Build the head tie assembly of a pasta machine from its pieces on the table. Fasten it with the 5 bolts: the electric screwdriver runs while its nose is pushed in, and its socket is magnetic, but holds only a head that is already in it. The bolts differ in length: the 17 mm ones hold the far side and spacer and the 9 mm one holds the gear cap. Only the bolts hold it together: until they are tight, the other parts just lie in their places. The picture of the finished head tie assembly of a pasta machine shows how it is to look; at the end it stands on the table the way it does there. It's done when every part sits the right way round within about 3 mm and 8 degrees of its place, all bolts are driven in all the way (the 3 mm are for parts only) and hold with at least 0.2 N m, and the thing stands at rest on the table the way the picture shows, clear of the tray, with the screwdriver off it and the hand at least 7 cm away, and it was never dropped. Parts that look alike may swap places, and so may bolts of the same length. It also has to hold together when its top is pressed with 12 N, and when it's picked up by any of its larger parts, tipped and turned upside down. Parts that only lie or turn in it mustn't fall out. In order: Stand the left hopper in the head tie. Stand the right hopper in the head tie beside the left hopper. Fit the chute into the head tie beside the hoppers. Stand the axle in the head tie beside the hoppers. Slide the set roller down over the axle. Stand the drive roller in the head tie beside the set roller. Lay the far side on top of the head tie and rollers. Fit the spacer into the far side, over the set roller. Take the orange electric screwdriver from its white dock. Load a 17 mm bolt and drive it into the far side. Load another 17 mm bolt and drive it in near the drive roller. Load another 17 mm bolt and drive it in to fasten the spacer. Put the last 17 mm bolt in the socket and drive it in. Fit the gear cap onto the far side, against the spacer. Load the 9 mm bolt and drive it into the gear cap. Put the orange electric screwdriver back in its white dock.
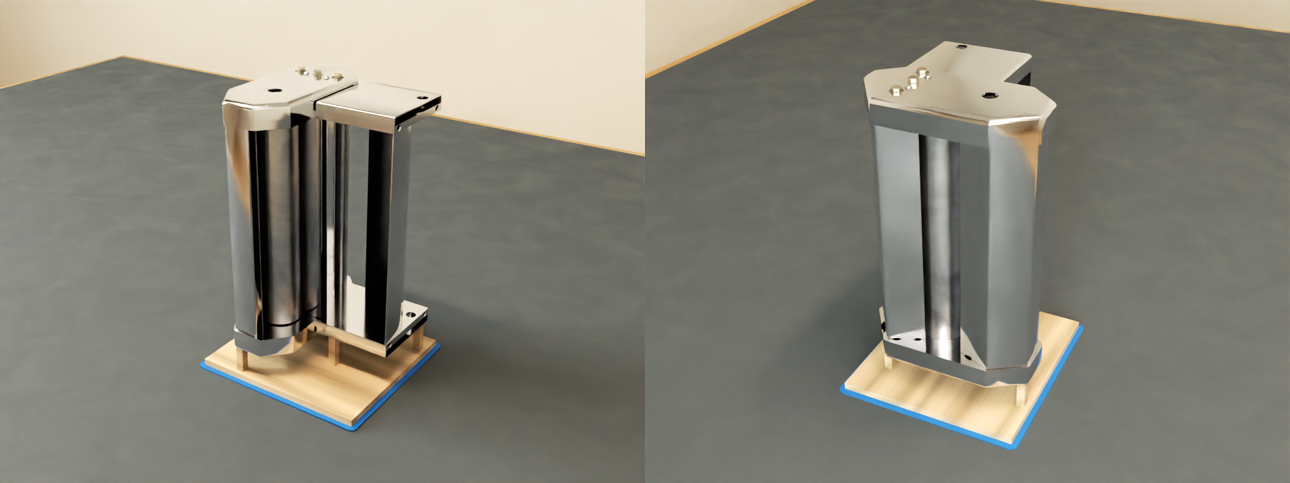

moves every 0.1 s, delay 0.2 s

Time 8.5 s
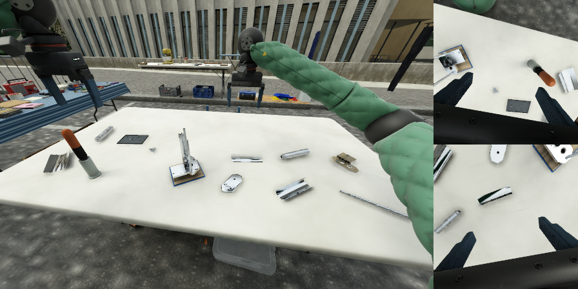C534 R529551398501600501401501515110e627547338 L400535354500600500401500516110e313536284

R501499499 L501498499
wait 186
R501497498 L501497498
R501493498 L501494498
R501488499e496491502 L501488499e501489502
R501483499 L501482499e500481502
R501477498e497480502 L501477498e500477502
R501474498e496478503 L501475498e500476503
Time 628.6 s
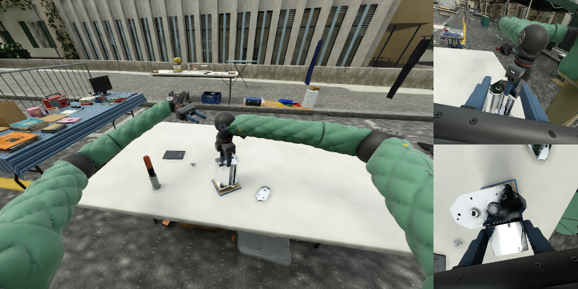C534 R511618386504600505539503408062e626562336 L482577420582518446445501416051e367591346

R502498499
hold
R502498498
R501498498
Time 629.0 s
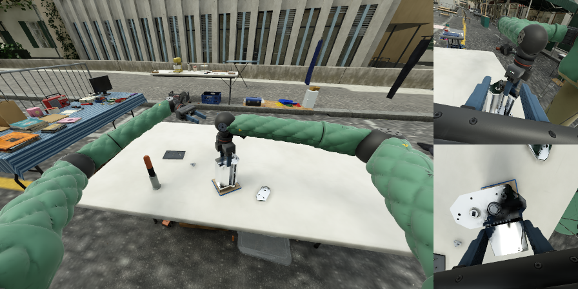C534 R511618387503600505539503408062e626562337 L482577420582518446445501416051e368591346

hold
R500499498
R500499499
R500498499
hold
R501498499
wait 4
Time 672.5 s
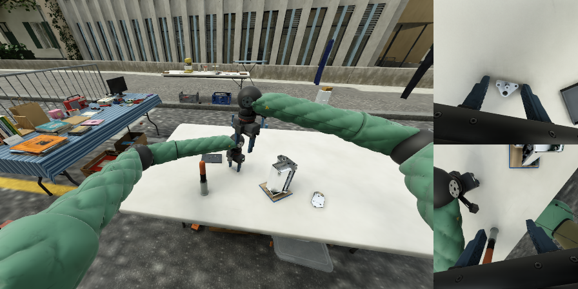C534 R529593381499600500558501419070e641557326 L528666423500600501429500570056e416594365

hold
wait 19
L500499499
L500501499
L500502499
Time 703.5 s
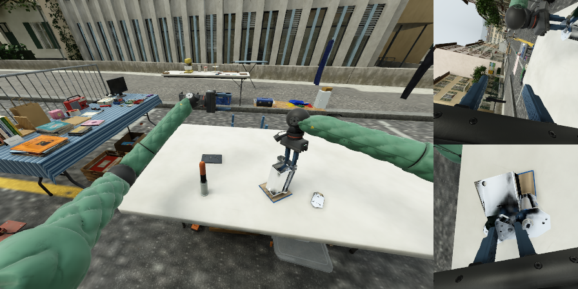C534 R590616381508598484461518590030e669568295 L520561439599500485500600501061e397612354

R499498499
hold
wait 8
R498499499499500500500
R496498499497500500500
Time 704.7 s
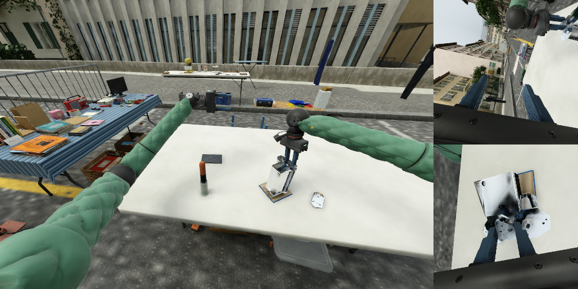C534 R590616381508598484461518590030e669568295 L520561439599500485500600501061e397612354

R496498499497500499500
hold
R500498497
R501498496 L499498498
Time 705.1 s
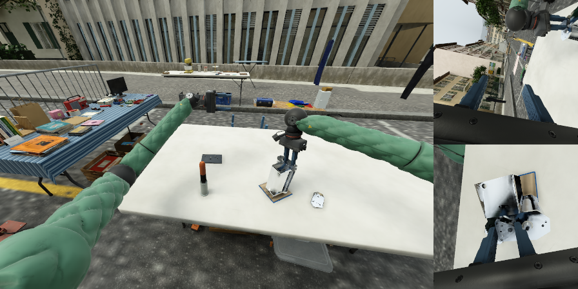C534 R589616381509598481461521590030e668568297 L520561439599500485500600501061e397612354

R500498496
R500498497501500501500
R499498498
R499498498502500501500
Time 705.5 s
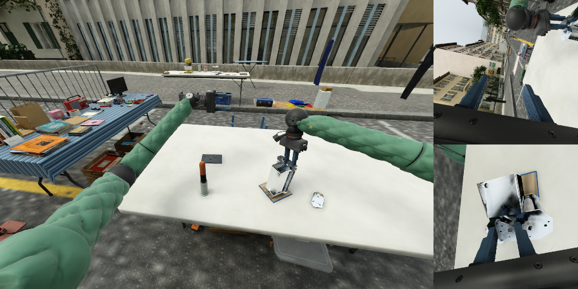C534 R589616380509598481461521590030e669568296 L520561439599500485500600501061e397612354

R499498498503500501500
R500498499503500501500
R501499499503500501500
R501499500503500501500
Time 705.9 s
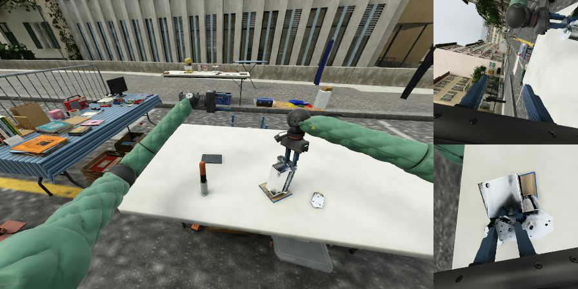C534 R589616380507599484461517591030e670568294 L520561439599500485500600501061e397612354

R500498500503500501500
R499498499503500501500
R498499498503500501500
R497499498502500501500
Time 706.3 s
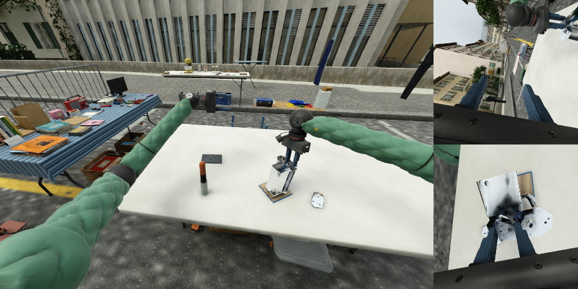C534 R590616380505599489461513591030e671568292 L520561439599500485500600501061e397612354

R497498499502500501500
R498498500503500501500
R499499500503500502500
R499499500503500502500
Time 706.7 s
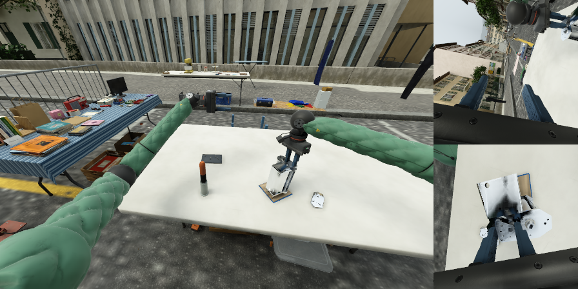C534 R589616380504600492461508592030e672569291 L520561439599500485500600501061e397612354

R499499500503500501500
R498499499503500501500
hold
R498498500
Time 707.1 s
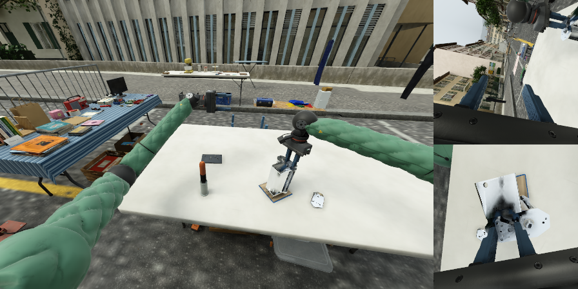C534 R589617380501600497460503592030e673569289 L520561439599500485500600501061e397612354

hold
R499498500
hold
hold
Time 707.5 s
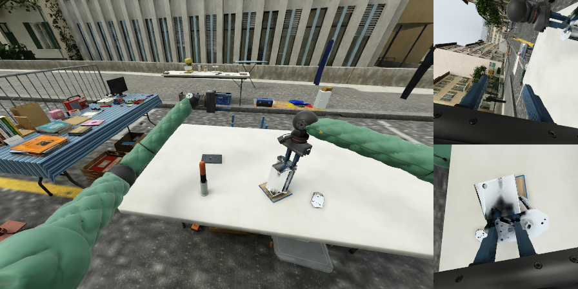C534 R589617380501600498460502592030e674569288 L520562439599500485500600501061e397612354

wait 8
R500499500
hold
hold
hold
hold
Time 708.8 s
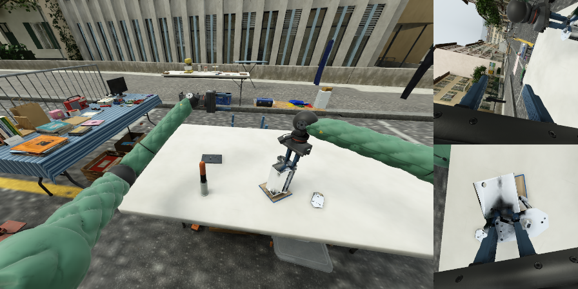C534 R589617381501600498460502592030e674569288 L520561439599500485500600501061e397612354

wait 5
R499498499500500500515
R499498499500500500508
hold
hold
R498497499
R498490500
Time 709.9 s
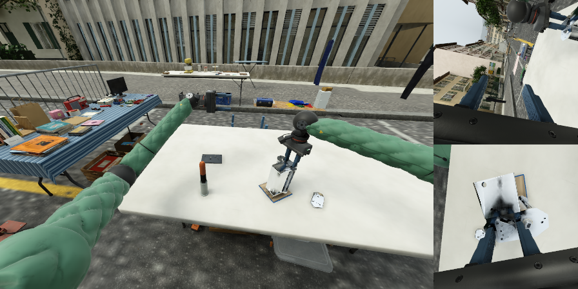C534 R589617381501600498460502592038e674569288 L520561439599500485500600501061e397612354

R499482500
R499477500
R498476500
R499478500
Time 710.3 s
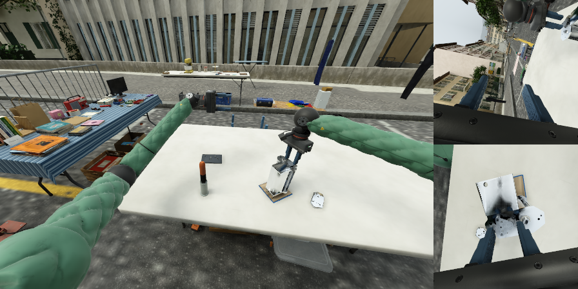C534 R589612381501600498460502592038e674568289 L520561439599500485500600501061e397612354

R499483499
R499489499
hold
hold
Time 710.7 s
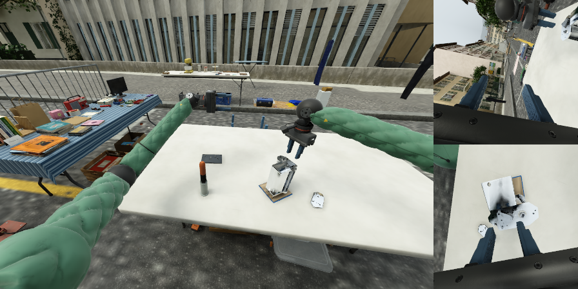C534 R589604381501600498460502592038e673565290 L520561439599500485500600501061e397612354

hold
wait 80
R495495501501503500506 L497502494502500503500
R488489506502510500500 L493509485505500509500
R478484512503518500514 L486517475508501516500
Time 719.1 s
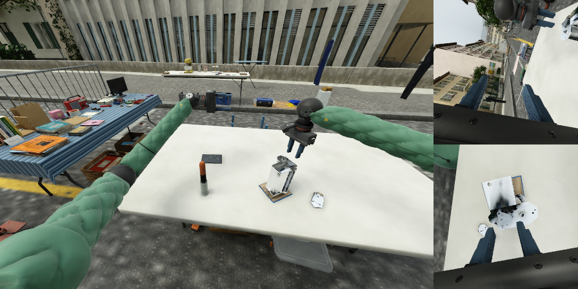C534 R589604381501600498461502592038e673565290 L520562439599501485499600501061e397612354

R466482518504523500500e478495532 L481526467511502522500
R457484522504524501507 L477530463513503526500
R451486525504524502500 L474531459513504529500
R450490525504522502506 L474529458513505530500
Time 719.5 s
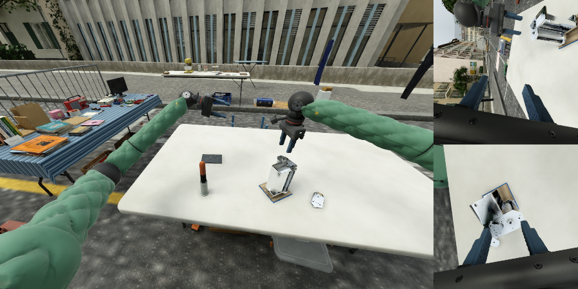C534 R578598388500600503489497599059e668563297 L514571428595529486473595515061e385606351

R451495524503521502500 L476528456513506531500
R454498523503519502506 L476527456512507530500
R453499525504519502500 L475526455511509530500
R454500526504518503506 L473526456509509530500
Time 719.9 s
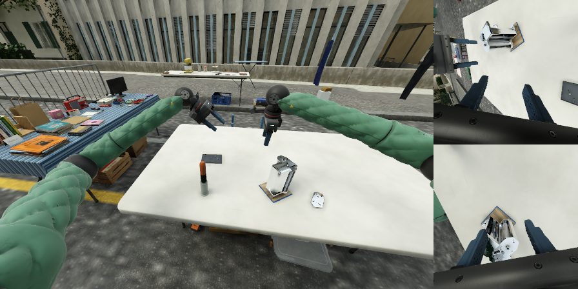C534 R557595400499600507522493597071e655562314 L503585410571569490437569536061e369593348

R455504526503517503500 L472527457509509530500e494477502
R454507526503517503505e457505530 L473527458508510530500
R454508525503517503500 L476523462506510529500
R457510523503517503506 L482516468504508524500
